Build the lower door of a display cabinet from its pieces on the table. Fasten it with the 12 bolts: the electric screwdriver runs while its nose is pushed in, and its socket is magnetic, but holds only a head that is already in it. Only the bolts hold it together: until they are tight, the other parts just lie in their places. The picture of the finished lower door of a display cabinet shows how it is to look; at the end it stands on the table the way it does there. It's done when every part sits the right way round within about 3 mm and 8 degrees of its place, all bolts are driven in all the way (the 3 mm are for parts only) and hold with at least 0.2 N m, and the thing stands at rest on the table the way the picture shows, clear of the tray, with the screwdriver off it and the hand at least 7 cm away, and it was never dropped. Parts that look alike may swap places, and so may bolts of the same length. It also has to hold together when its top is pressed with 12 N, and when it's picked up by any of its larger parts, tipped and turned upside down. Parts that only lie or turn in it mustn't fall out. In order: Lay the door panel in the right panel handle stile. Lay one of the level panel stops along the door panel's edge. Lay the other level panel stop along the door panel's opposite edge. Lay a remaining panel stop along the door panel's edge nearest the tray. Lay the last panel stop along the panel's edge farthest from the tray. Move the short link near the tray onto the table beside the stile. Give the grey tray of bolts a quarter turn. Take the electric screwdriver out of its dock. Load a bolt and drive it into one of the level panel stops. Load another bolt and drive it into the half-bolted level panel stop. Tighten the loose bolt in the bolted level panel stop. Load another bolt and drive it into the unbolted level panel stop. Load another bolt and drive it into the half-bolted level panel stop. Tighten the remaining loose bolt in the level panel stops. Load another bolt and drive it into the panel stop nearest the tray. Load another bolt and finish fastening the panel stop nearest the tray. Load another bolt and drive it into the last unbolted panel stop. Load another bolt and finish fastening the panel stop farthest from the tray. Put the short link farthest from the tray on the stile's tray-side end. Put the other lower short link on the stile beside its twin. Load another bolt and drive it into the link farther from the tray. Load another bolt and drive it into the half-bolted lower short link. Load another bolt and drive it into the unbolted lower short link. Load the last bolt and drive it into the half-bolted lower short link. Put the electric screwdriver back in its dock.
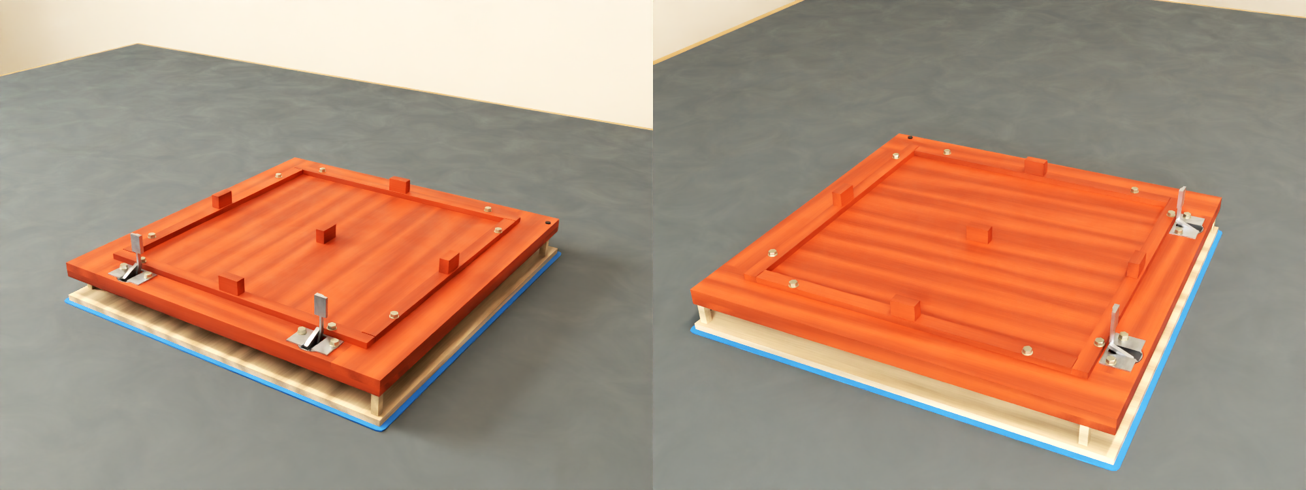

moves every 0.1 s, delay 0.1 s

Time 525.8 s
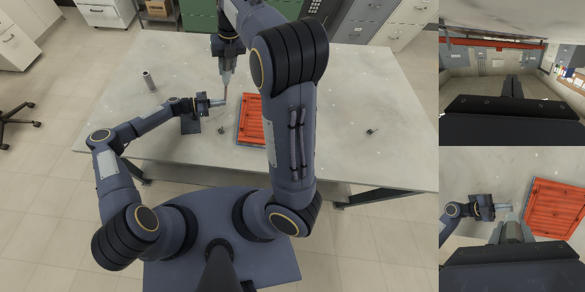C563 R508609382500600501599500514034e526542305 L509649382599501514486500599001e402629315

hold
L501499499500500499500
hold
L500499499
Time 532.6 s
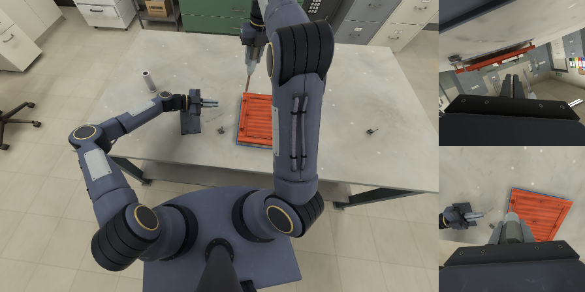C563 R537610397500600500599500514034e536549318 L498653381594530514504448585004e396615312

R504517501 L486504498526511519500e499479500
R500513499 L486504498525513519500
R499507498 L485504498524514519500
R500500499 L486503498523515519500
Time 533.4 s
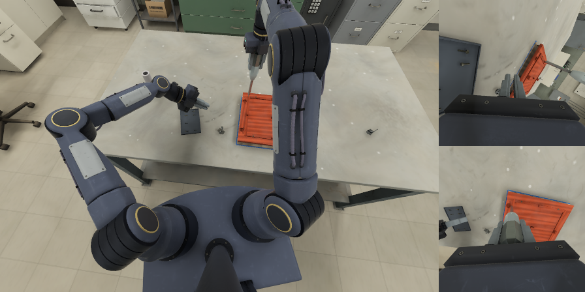C563 R538617398500600501599500514034e536550319 L485657380571569511567428517007e398597312

L485504498517522518500
L485503498516523518500
L485502498515524518500
L485502498514525517500
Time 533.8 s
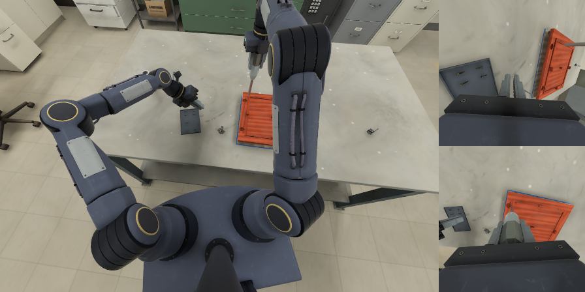C563 R538616398500600501599500514034e536550319 L479658380556582508582447479007e402590313

L485502498512526517500
L485503498511527517500e511495506
L484503498509528517500
L483502498507528517500
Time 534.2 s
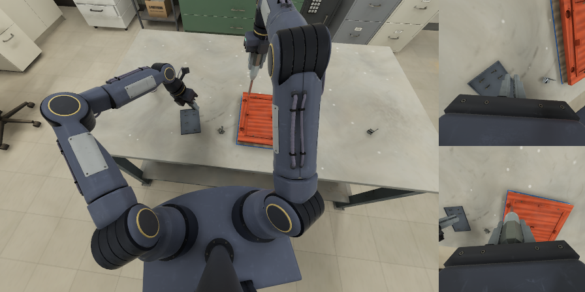C563 R538616398500600501599500514034e536550319 L472660379536593505575474439007e406587315

L484501498506528516500
L485501498504529516500
L485501498503529516500
L486503498501526514500e511501506
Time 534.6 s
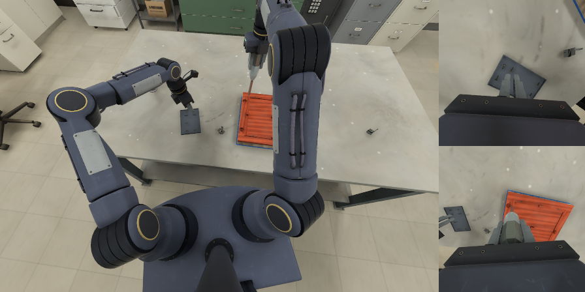C563 R538616398500600501599500514034e536550319 L464661379511599501541497409007e412584317

L489506498500519510500
L493511499500512506500
L496515499500506503500
L499513498
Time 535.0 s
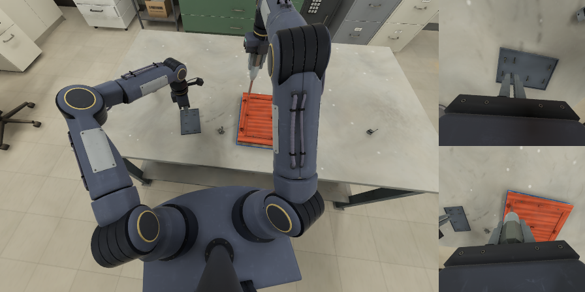C563 R538617398500600501599500514034e536550319 L461665379501600500521500402007e414586319

L500507499
hold
hold
hold
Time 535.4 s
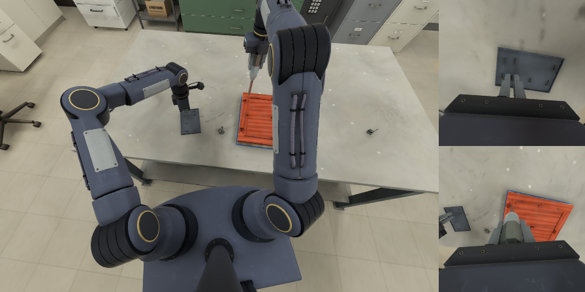C563 R538617398500600501599500514034e536550319 L461668379501600500521500402007e414587319

hold
hold
hold
hold
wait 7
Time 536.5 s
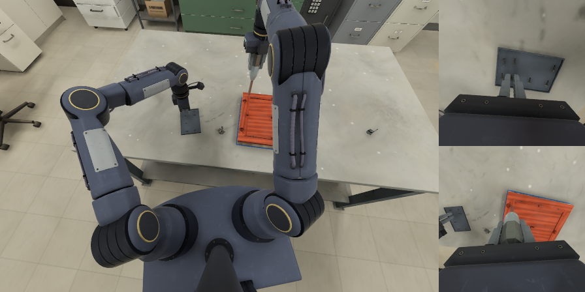C563 R538617398500600501599500514034e536550319 L461668379501600500521500402007e414587319

hold
hold
hold
hold
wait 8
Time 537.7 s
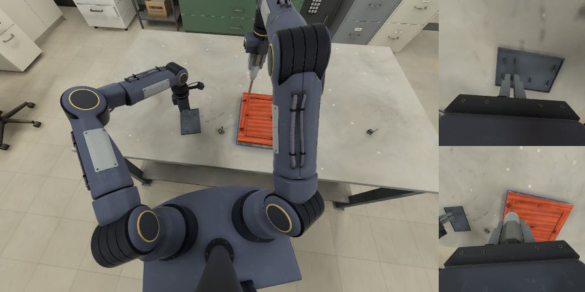C563 R538617398500600501599500514034e536550319 L461668379501600500521500402007e414587319

hold
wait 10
R500499498 L500501499500501501500
R501504496 L500506499500502501500
R501509495 L501510499500503500500
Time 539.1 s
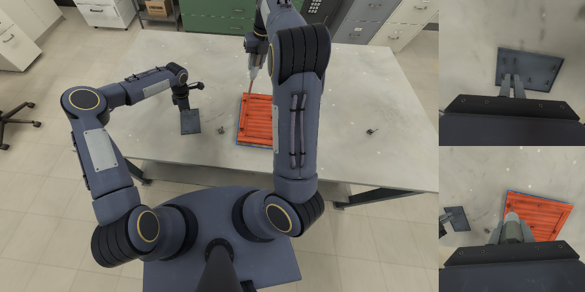C563 R538617397500600501599500514034e536550318 L461669379500600500520500402007e414588320

R500509497 L500510499
R500507498 L499507499500501500493
R500504499
R500502498
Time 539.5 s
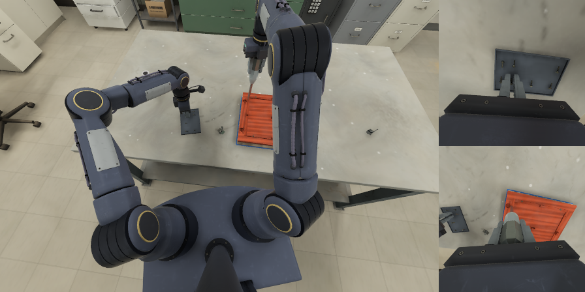C563 R538622396500600501599500514034e536550319 L461672379500600500518499402006e414590320

R500500499 L500500499
hold
R500498500
R500498501
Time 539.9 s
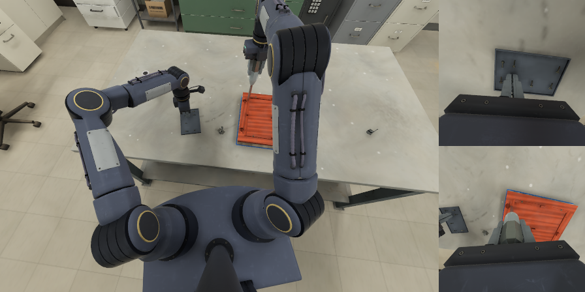C563 R538622397500600501599500514034e536550319 L461672379500600500518500402001e414590320

R499498500
R498499498
R499499496
R500499495
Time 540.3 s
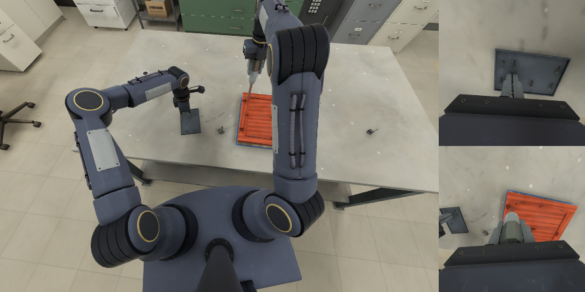C563 R538622397500600501599499514034e536550319 L461672379500600500518500402001e414590320

R502499497
R503499499
R502499500
R500499501
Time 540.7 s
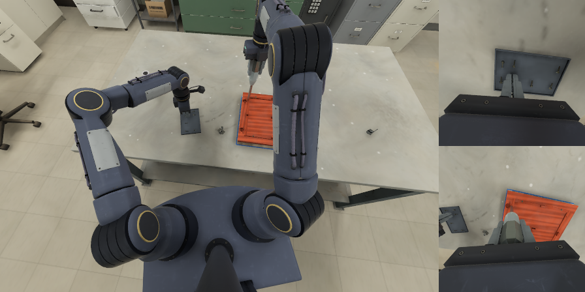C563 R538622396500600501599500514034e537550319 L461672379500600500518500402001e414590320

R499499501
hold
R499498498
hold
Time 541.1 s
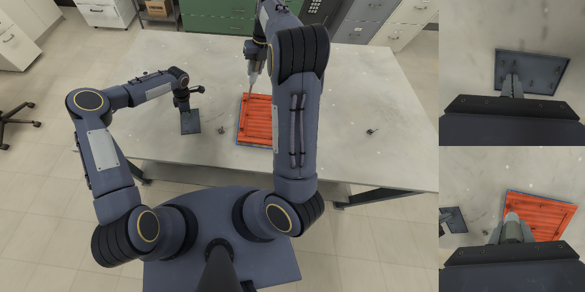C563 R538623397500600500599500514034e536550319 L461672379500600500518500402001e414590320

R500498498
R501499499
hold
hold
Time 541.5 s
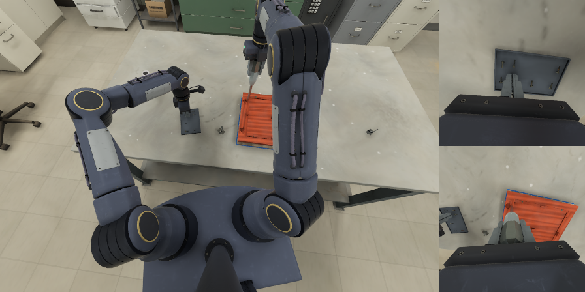C563 R538623397500600501599500514034e536550319 L461672379500600500518500402001e414590320

hold
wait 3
R500499499
R500500498
R500500498
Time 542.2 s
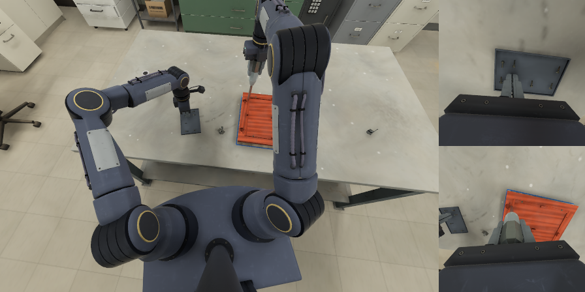C563 R538623397500600501599500514034e536550319 L461672379500600500518500402001e414590320

R500499499
R500500499
hold
R500499498
